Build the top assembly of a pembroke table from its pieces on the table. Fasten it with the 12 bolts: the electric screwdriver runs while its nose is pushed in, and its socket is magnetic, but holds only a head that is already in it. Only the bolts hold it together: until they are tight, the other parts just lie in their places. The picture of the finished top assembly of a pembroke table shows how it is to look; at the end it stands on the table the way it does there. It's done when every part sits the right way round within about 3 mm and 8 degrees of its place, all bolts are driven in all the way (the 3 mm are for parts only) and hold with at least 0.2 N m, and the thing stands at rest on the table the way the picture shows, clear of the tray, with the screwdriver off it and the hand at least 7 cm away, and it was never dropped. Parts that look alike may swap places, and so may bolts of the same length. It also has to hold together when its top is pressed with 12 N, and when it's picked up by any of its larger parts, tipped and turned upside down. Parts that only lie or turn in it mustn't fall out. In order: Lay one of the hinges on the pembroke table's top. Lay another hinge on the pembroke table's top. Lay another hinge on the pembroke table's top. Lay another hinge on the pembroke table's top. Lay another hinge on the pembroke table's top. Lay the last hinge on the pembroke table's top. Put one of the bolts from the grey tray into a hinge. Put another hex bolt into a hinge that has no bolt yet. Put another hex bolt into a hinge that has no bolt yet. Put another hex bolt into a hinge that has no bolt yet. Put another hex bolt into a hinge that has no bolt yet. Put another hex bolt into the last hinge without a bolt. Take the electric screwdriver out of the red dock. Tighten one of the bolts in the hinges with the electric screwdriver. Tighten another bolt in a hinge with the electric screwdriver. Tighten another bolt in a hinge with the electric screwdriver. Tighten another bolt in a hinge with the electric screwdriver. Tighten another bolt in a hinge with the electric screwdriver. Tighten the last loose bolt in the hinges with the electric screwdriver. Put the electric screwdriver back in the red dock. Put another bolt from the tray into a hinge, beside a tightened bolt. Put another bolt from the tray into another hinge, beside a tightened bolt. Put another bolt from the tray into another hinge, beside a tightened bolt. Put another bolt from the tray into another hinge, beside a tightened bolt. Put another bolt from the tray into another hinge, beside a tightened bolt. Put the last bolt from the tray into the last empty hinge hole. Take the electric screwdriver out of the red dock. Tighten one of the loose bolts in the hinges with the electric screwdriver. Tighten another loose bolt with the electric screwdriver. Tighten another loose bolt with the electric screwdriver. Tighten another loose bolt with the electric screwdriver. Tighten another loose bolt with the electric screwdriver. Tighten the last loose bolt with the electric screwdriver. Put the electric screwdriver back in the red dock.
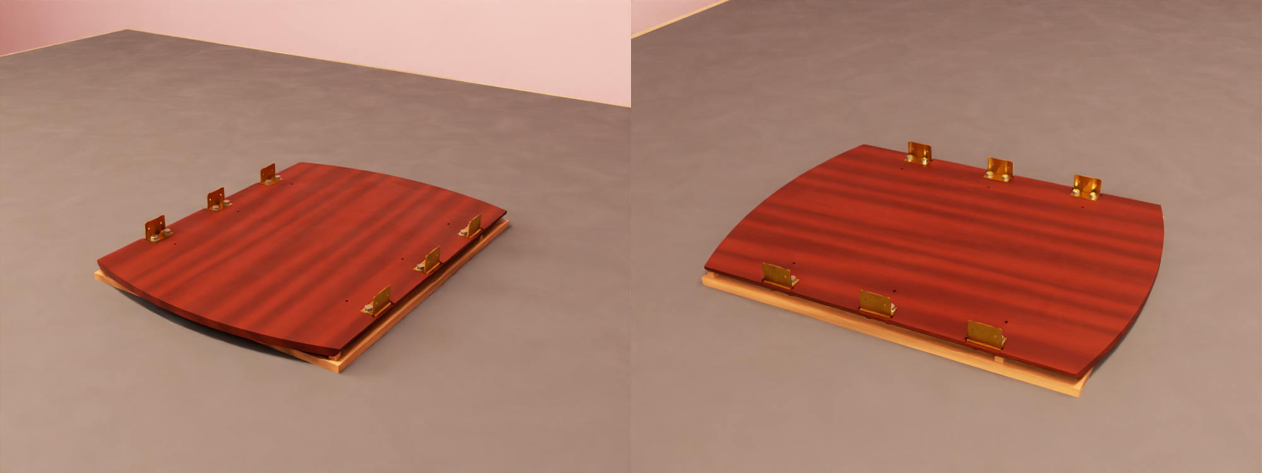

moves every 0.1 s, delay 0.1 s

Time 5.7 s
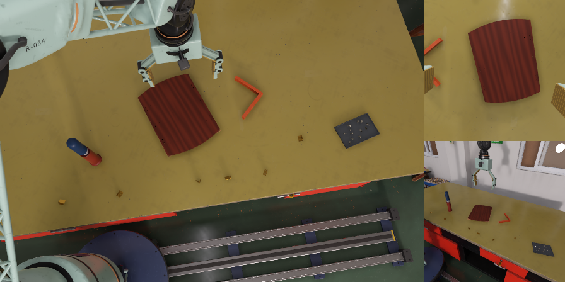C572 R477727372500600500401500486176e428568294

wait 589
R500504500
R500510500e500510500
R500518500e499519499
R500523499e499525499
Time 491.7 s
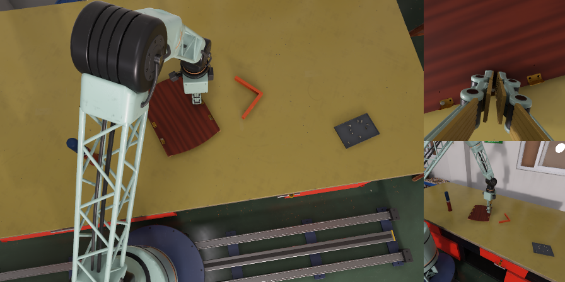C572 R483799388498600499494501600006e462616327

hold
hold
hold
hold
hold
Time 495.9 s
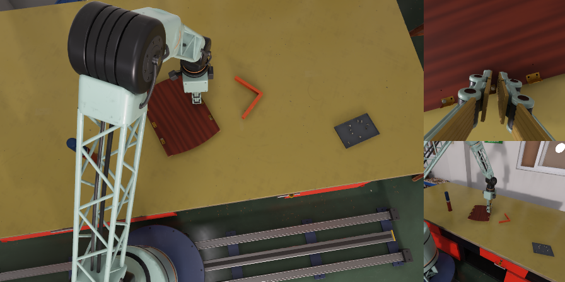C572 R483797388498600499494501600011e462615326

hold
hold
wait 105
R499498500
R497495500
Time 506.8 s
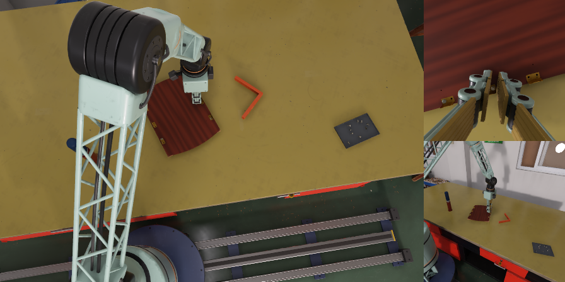C572 R483797388498600499494501600011e462615326

R496492499
R497490498500500501500
R508491497502503503500
R522495495504505505500
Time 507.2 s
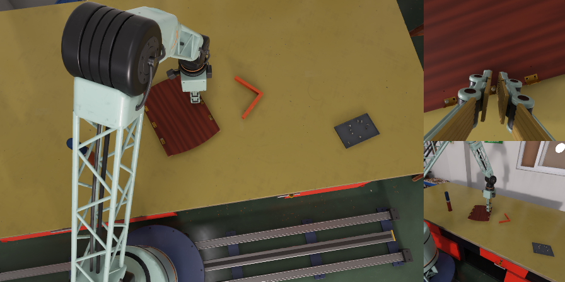C572 R482794388497600500495500600011e461613324

R536499494505508507500
R543501493506509508500
R549502492507510509500
R552502492508510509500
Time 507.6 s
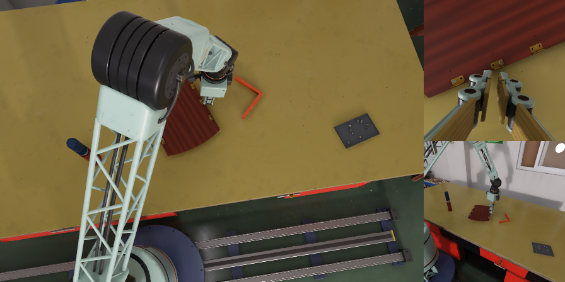C572 R497793385488599508507493600011e472613319

R551501493508510509500
R548500492508510509500
R548501492507511509500
R548501491507511508500
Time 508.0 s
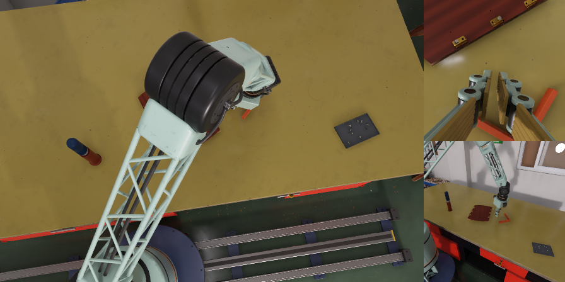C572 R518794382477595521523485596011e492617311

R547501490508511508500
R547501489508510508500
R548501490508510508500
R550501490508511508500
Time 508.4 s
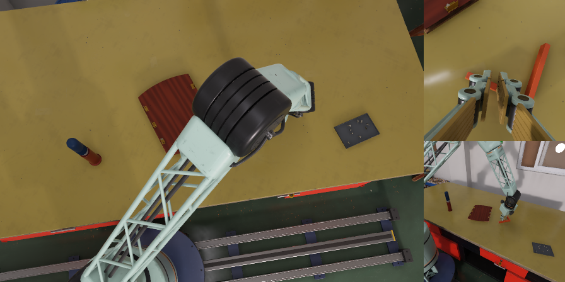C572 R537794378469589534539479590011e510622303

R549502490508511509500
R548502490508511509500
R547503491508511508500
R547502491508511508500
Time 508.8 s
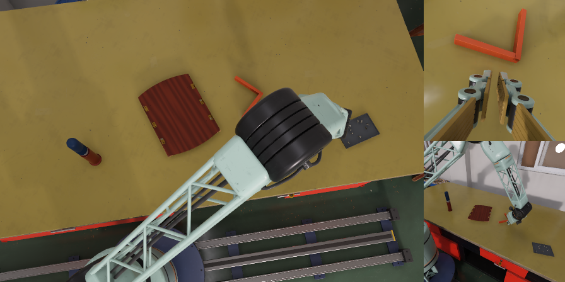C572 R558795373464580548555477580011e527631294

R548502491508511508500
R548501490509511509500
R547500490509511509500
R548500491509511508500
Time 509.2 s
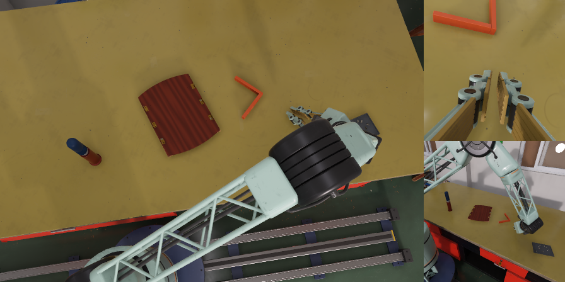C572 R580795369463569562571478567011e546645283

R548500491508511508500
R548501491508511509500
R548501491509512509500
R548501491509512508500
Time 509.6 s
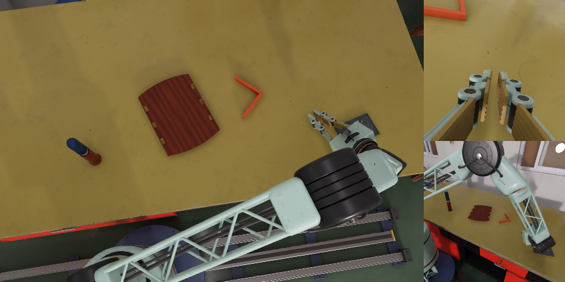C572 R598795365464559572581481556011e555654276

R548501490509512508500
R547502490509512509500
R547503490509512509500
R549504490509512508500
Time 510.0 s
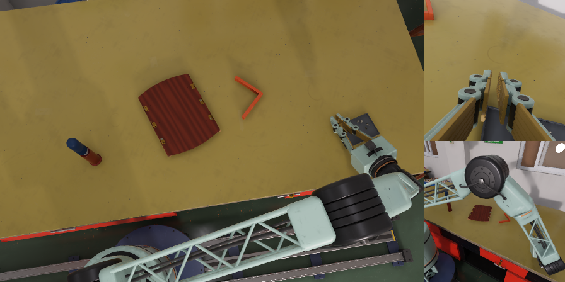C572 R618795361469546583590487541011e566668267

R549504490508513508500
R548503492509513509500
R542502493508512508500
R536504494507510506500
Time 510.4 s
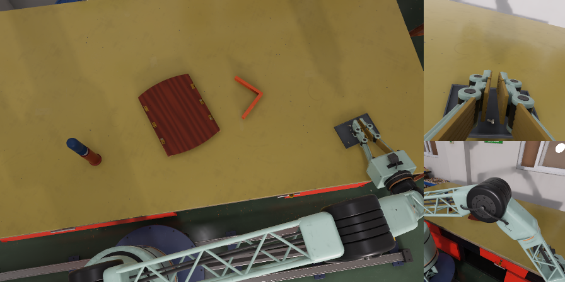C572 R639796356477534591597496525011e574684260

R524505496506508504500
R513509498
R504508500502503501500
R500506501
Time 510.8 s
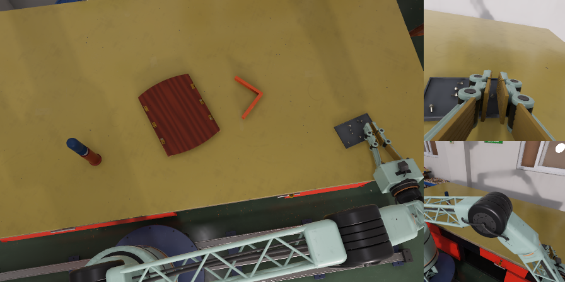C572 R648799354482527595598500518011e578694256

hold
hold
hold
hold
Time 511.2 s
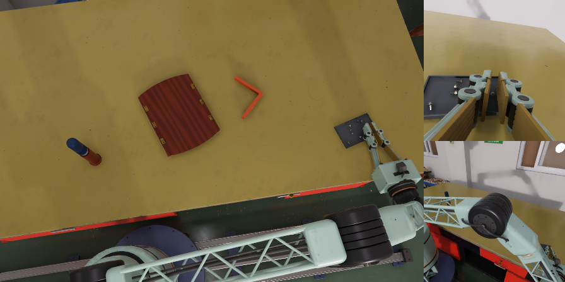C572 R648800354484527595599500517011e578695256

hold
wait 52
R500501500500499500500
R501502500500496500500
R502504500500494500500
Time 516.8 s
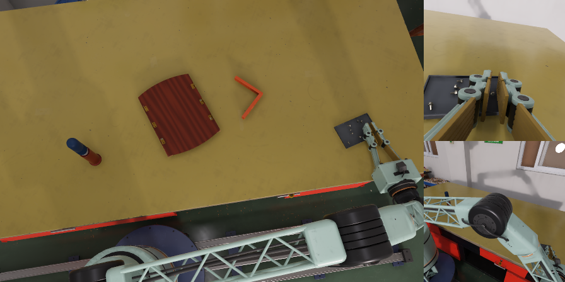C572 R647800355483527595598500518011e578695256

R501505500500495500500
R500505500
R499503501
R500502500501501500489
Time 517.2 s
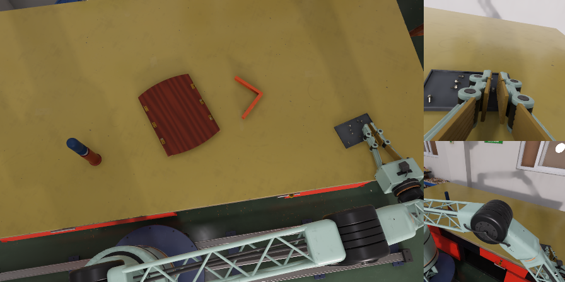C572 R648802355477527593597500524011e580701256

R500501500
hold
hold
hold
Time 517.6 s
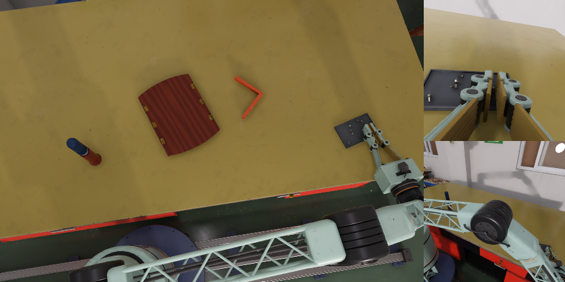C572 R648802355478527594597500523006e580702256

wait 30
R500499500
R500496500
R499493500
R498490501499499499500
R492490503499497498500
